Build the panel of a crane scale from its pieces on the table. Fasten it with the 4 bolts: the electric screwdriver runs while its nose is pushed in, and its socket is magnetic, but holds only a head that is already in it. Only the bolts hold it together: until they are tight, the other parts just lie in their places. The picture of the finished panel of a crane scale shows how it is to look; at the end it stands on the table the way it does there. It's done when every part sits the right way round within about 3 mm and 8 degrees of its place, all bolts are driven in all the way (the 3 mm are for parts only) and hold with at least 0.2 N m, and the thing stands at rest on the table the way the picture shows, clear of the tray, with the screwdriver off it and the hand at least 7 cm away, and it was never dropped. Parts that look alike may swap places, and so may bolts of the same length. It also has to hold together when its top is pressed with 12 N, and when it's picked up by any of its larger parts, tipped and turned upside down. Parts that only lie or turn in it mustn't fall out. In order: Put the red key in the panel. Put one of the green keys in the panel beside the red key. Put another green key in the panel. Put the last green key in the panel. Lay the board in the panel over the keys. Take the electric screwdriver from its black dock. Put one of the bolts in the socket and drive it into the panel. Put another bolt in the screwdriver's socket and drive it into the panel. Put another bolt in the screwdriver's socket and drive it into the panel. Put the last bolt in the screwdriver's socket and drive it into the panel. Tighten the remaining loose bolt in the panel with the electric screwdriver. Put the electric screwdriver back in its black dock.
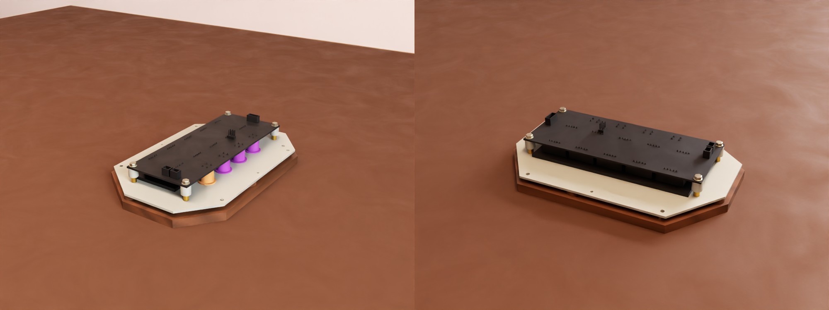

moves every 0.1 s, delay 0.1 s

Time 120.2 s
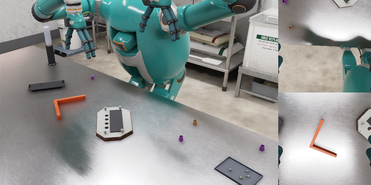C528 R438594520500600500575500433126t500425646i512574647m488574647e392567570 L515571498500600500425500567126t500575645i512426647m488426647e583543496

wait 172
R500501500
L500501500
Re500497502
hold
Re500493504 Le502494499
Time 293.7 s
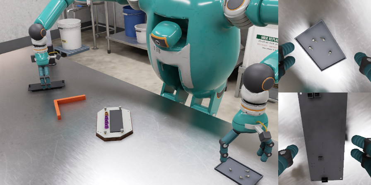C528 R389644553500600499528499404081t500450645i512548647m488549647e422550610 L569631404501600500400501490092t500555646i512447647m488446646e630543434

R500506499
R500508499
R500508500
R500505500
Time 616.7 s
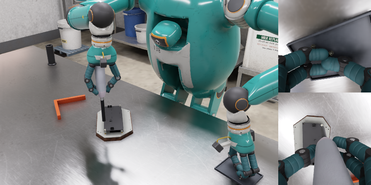C528 R468604455494600498403494477018t500483643i512520645m488516645e441563523 L572651408517597485476519595000t500505628i512497631m488498630e626558431

L495501505
L495501505
L494502505
L494501505
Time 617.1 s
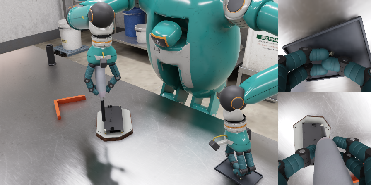C528 R468604455494600498403494477018t500483643i512520645m488516645e441563523 L569651409517597485476519595000t500505628i512497631m488498630e625559431

L495501505t500497499
L496502504
L496500504m500502499
L499494502t500501500i500500499m500499500
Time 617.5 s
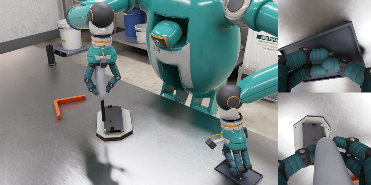C528 R468604455494600498403494477018t500483643i512520645m488516645e441563523 L568650411517597485476519595000t500505628i512497631m488498630e624560430

L501488499t500504501i500495500m500495501
L501484499t500514501i500485500m500485501
L500486500i500485500m500485500
L500492500m500489500
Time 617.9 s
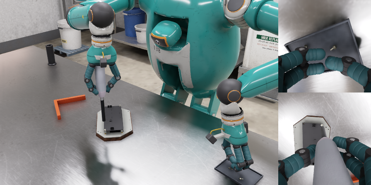C528 R468604455494600498403494477018t500483643i512520645m488516645e441563523 L568644411517597485476519595015t500517629i512485630m488485630e626557430

hold
hold
hold
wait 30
L501500499501498501500t500499500
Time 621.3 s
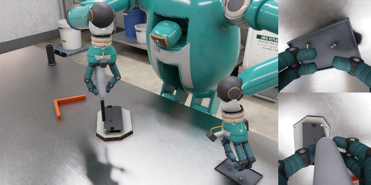C528 R468604455494600498403494477018t500483643i512520645m488516645e441563523 L568644411517597485476519595020t500519629i512482630m488482631e626556431

L502499495503494503500t500496499i500502499m500502499
L504500490506488505500t500493497i500505498m500505498
L506504486510481507500t500491495i500507497m500507497
L506507486511479507500t500492496i500507497m500507497
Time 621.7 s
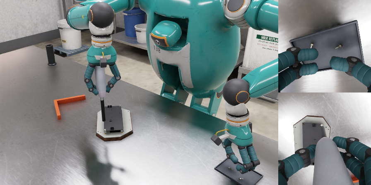C528 R468604455494600498403494477018t500483643i512520645m488516645e441563523 L570645406511599499455506589007t500511626i512487628m488487628e627555431

L504506489509484505500m500505498
L503504493506490503500t500496499i500504499m500504499
L502502497t500506505i500497504m500497504
Lm500496504
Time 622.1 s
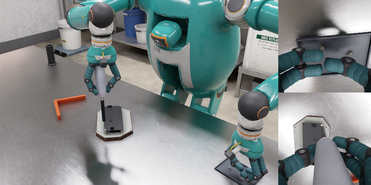C528 R468604455494600498403494477018t500483643i512520645m488516645e441563523 L571647404506600507444497583001t500508626i512490628m488491628e627557431

Lm500496503
hold
hold
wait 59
L498499503
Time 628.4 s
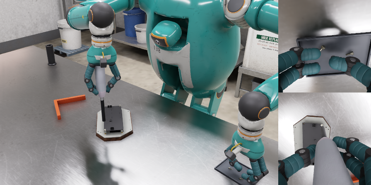C528 R468604455494600498403494477018t500483643i512520645m488516645e441563523 L571647404507600507444498583011t500515630i512487631m488487631e627557431

L496497508500501500500
L493497514500503500500
L491498518500504500500
L492500518500504500500
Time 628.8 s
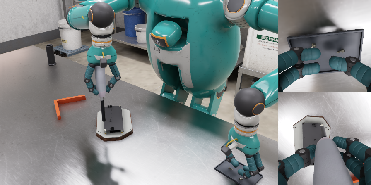C528 R468604455494600498403494477018t500483643i512520645m488516645e441563523 L568646409507600507447498585011t500515630i512487631m488487631e627556431

L494501514500503500500
L496502508
hold
L500500500
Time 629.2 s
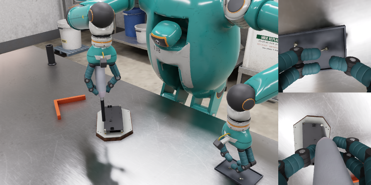C528 R468604455494600498403494477018t500483643i512520645m488516645e441563523 L566646413507600507450498586011t500515630i512487631m488487631e627557431

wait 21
Lt500499500i500501500m500501500
L500504500500501500500
L500507500500502500500
L500509500t500499500
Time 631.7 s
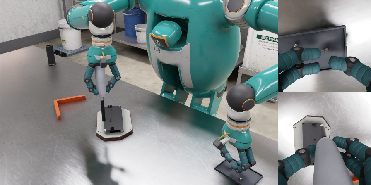C528 R468604455494600498403494477018t500483643i512520645m488516645e441563523 L567648413507600506451498587009t500514630i512487631m488487631e626558431

L500507500
L500504500
hold
hold
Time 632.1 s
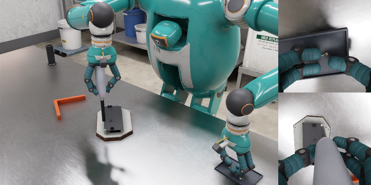C528 R468604455494600498403494477018t500483643i512520645m488516645e441563523 L566650413507600506451498587009t500513630i512487631m488488631e626559431

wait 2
L501501500
hold
L500502500
L500502500
L500502500
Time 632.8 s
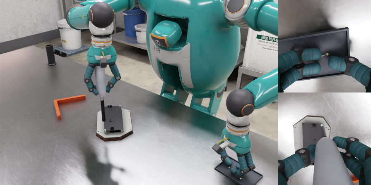C528 R468604455494600498403494477018t500483643i512520645m488516645e441563523 L567651413507600506451498587008t500513630i512487631m488488631e626559431

L500502500
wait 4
Li500500501
hold
hold
hold
Lt500496500i500504501m500504500
Lt500495500m500505500
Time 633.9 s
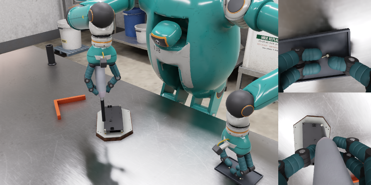C528 R468604455494600498403494477018t500483643i512520645m488516645e441563523 L567651413507600506451498587007t500512630i512489630m488488631e626560431

Lt500495500i500505501m500505500
Lt500496500i500505501m500505500
L500500501t500500499i500501500m500501499
Lt500498498i500501499m500502498
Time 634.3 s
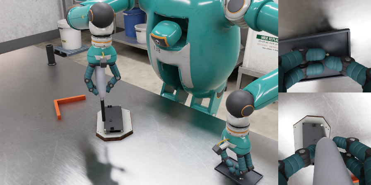C528 R468604455494600498403494477018t500483643i512520645m488516645e441563523 L567651413507600506451498587000t500507630i512494630m488493631e626560431

Lt500496497i500503498m500504498
L500501500t500495497
hold
L500501500t500498499
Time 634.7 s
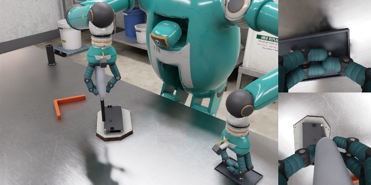C528 R468604455494600498403494477018t500483643i512520645m488516645e441563523 L567651413507600506451498587000t500505628i512496629m488496629e626560431

Lt500499500i500501500m500501500
L500501500
hold
hold
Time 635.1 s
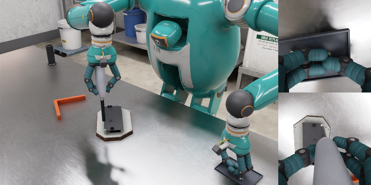C528 R468604455494600498403494477018t500483643i512520645m488516645e441563523 L567651413507600506451498587000t500506628i512496629m488496630e626560431

hold
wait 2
Le504509503
L500499500
L501494501
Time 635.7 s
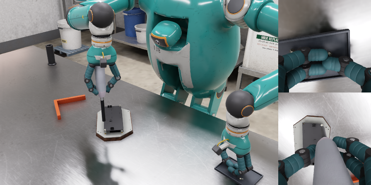C528 R468605455494600498403494477018t500483643i512520645m488516645e441563523 L567651413507600507451498587000t500506628i512496629m488496630e627562432

Ri500474489 L500489500
L500485500t500498499
L500486500
L500491499
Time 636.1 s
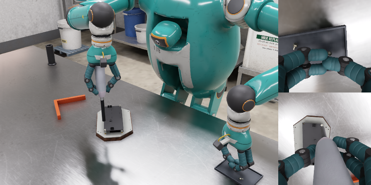C528 R468604455494600498403494477018t500483643i512520646m488516645e441563523 L567646413507600506451498587000t500505628i512496630m488496630e628558432

hold
L500500500
hold
hold
hold
hold
hold
hold
hold
hold
hold
hold
hold
hold
Ri500474488
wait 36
R501497500499501499500 L500497500500500502500
R505492500497502497500e495492504 L500490500501500505500
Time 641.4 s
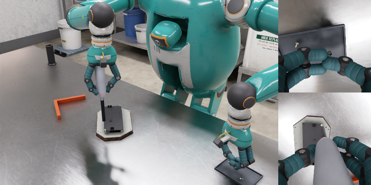C528 R468604455494600497403494478018t500483643i512520645m488516645e440563523 L567645413506600507451497587000t500505628i512496630m488496630e628558432

R512486499493504494500e491489507 L499482501502501510500
R520476498488506489500 L491474503503502517500
R525470498484508486500 L481473506504502523500
R527465498483509485500 L468479509504502526500
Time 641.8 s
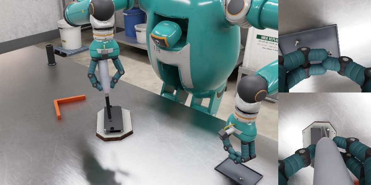C528 R474597454505599484401503485018t500483643i512520645m488516645e436561527 L564636414488599510454486588000t500505628i512496630m488496630e634547436

R524468498484509485500 L459489513504502526500
R518477499488506489500 L454493514503502526500
R511486500493504493500 L452494515503502526500
R505494500 L452494516503502526500
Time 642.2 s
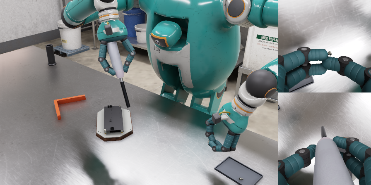C528 R484585453520590462402519494018t500483643i512520645m488516645e434564530 L542630420449584517469464588000t500505628i512496630m488496630e635551437

R501498500499500499500 L453495516502502526500
L453495514502501525500
R500499500 L453497513502501525500i500502499m500502499
L454497513502501524500t500498499
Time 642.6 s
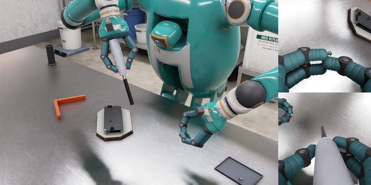C528 R485584453521590461402520494018t500483643i512520645m488516645e434565531 L524628426425563520484453587000t500505628i512496630m488496630e634569437

L456498514501500522500e485553508
L460498513501500516500t500497498i500503499m500503499
L465499512500500509500
L474500509500500504500
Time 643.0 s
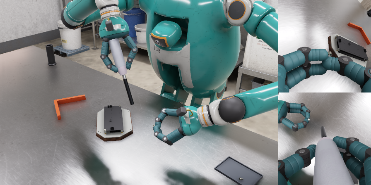C528 R485584453521590461402520494018t500483643i512520645m488516645e434564531 L505627432411539522499449586000t500505628i512496630m488496630e626586439

L483499506t500496498
L492500504
hold
hold
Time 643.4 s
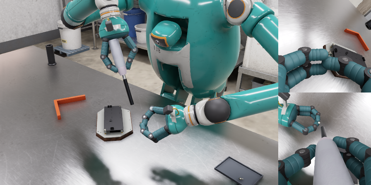C528 R485584453521590461402520494018t500483643i512520645m488516645e434564531 L499627434410537522500449586000t500505629i512496630m488497630e622588438

hold
hold
hold
hold
hold
hold
hold
hold
Ri500473488
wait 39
R502502499500502500500
R505506498500504499500
R509511496500506499500
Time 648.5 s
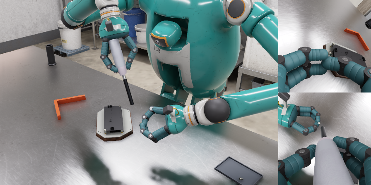C528 R486586452520590461402521496018t500483643i512520646m488516645e434565530 L499627434410537522500449586000t500505629i512496630m488497630e623588438

R512514495500508498500
R513514495500508498500
R510512496500507499500
R506506498500504500500
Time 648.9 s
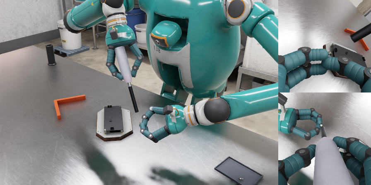C528 R490592450518589459403523507018t500483643i512520646m488516645e437569528 L499627434410537522500449586000t500505629i512496630m488497630e623588438

R503502500
R500500500
hold
hold
hold
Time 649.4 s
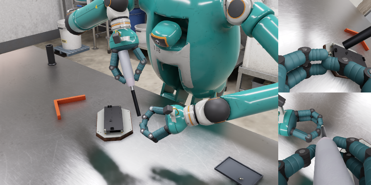C528 R491592450517589459403523508018t500483643i512520646m488516645e438569528 L499627434410537522500449586000t500505629i512496630m488497630e623588438

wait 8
L500499500
L499497501
L499495502
L498494503500499500500
L498494503
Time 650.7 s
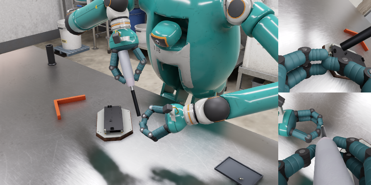C528 R491592450517589459403523508018t500483643i512520646m488516645e438569528 L498625435410537522499449586000t500505629i512496630m488497630e623586437

L498495502
L499496501
L500497501
L500497501
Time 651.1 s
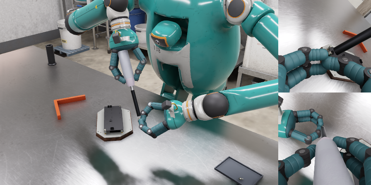C528 R491592450517589459403523508018t500483643i512520646m488516645e438569528 L498623436410538521499449586000t500505629i512496630m488497630e622584436

L499498501500500501500
hold
L500499500
hold
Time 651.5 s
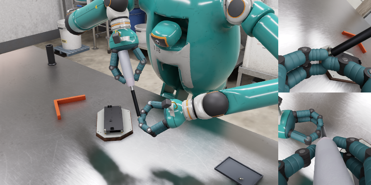C528 R491592450517589459403523508018t500483643i512520646m488516645e438569528 L498623436409537521500449586000t500505629i512496630m488497630e623584436

hold
L500500501
L501501502
L500501501
hold
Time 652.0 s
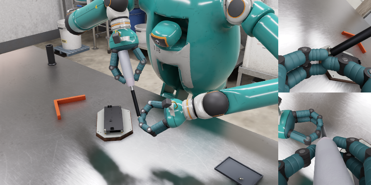C528 R491592450517589459403522508018t500483643i512520646m488516645e438569528 L498623436409537521500449586000t500505629i512496630m488497630e623584436

L499499499
L499499499
hold
Rt500526487 Lt500497499
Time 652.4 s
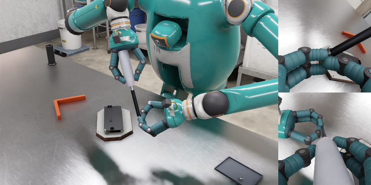C528 R491592450517589459403522508018t500483643i512520645m488516645e438569528 L498622436409537521500449586000t500505629i512496630m488497630e622584436

L501500501
L502500501
hold
L500500500
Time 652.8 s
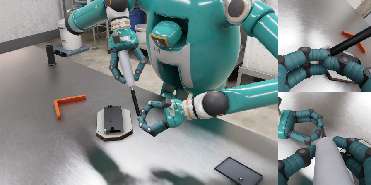C528 R491592450517589459403522508018t500483643i512520646m488516645e438569528 L498622436409537521499449586000t500504629i512496630m488497630e623584436

L499499500
Lt500498499
L500499501
hold
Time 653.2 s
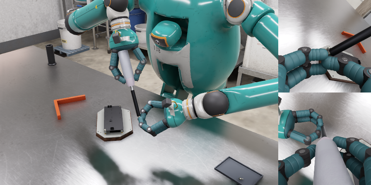C528 R491592450517589459403523508018t500483643i512520646m488516645e438569528 L498622436409537521500449586000t500504629i512496630m488497630e623584436

hold
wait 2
Li500502499m500502499
Lt500499499m500501499
Li500501499
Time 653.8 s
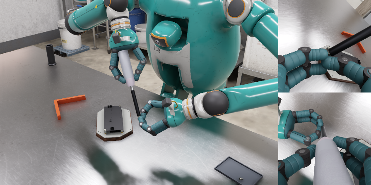C528 R491592450517589459403523508018t500483643i512520646m488516645e438569528 L498622436409537521500449586000t500504629i512496630m488496630e623584436

L500501499m500501500
L500502499i500501500
L501503498t500499500
L501504498t500499500
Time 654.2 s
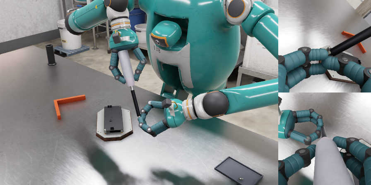C528 R491592450517589459403523508018t500483643i512520646m488516645e438569528 L498623436409537521500449586000t500505629i512496630m488496631e623585436

L501506497t500500499
L502506497t500500499
L502505498
L501504499t500499500
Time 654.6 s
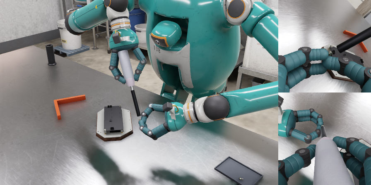C528 R491592450517589459403523508018t500483643i512520646m488516645e438569528 L499625435409537521500449586000t500506629i512497631m488496631e623587437

hold
L500501500
hold
hold
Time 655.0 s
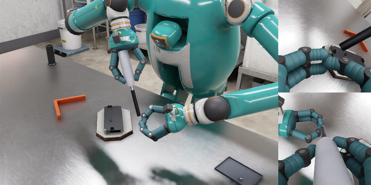C528 R491592450517589459403523508018t500483643i512520646m488516645e438569528 L499626435409537521500449586000t500505630i512497631m488496631e623587438

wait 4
Lt500498499i500501499
Lm500502499
hold
hold
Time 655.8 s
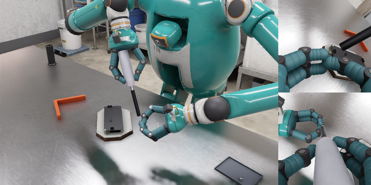C528 R491592450517589459403523508018t500483643i512520646m488516645e438569528 L499626435409537521500449586000t500505629i512496631m488496631e623587438

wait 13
R500498500501501500500
R501495500502503501500
R501494500
hold
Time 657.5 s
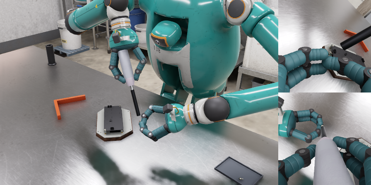C528 R491591450516590460403522511018t500483643i512520646m488516645e438568526 L499626435409537521500449586000t500505629i512496631m488496631e623587438

R500499501500501500500
hold
hold
hold
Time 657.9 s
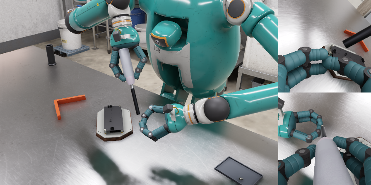C528 R491591450515590460403522512018t500483643i512520645m488516645e438568526 L499626435409537521500449586000t500505629i512496631m488496631e623587438

Ri500473487
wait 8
L500499500
L499497501
L498494501
L498493502
L498493503500501499500
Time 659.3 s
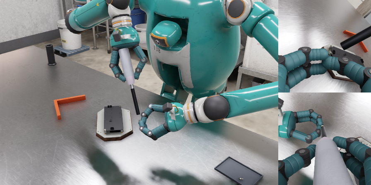C528 R491591450515590460403522512018t500483643i512520645m488516645e438568526 L498624435409537521499449586000t500505629i512496631m488496631e623586437

L499494504
L499495503
L500497502
L499497501
